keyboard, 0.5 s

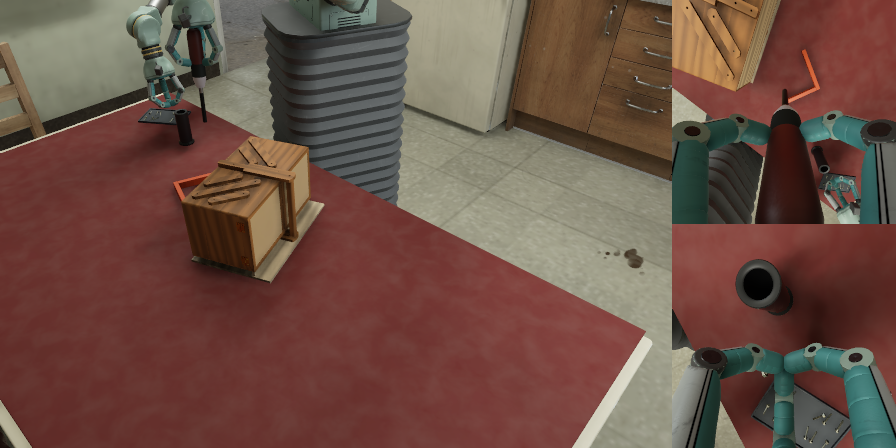R -515 741 1559, 22 94 -26, -96 26 12, 0, tips 0 -8 131, 7 4 131, -7 4 131. L -322 482 1234, -2 99 -12, -85 -7 -52, 27, tips 0 24 132, 17 -11 131, -17 -11 131. Base. Camera 835, 0 61 79, 100 1 0

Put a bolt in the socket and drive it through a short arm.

R> d32 r18 s40 k1 e15 l13 x1 thumb 0 1 -1 L> a30 f34 w89 i4 l1 x15 index -1 0 -1
